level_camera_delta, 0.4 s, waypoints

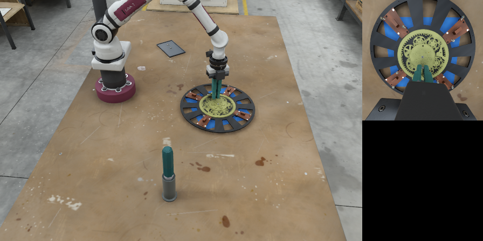R 146 762 949, 2 100 -8, -97 0 -25, 6. Camera 1563, 0 69 72, 100 0 0

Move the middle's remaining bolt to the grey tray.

R495478511504499503499
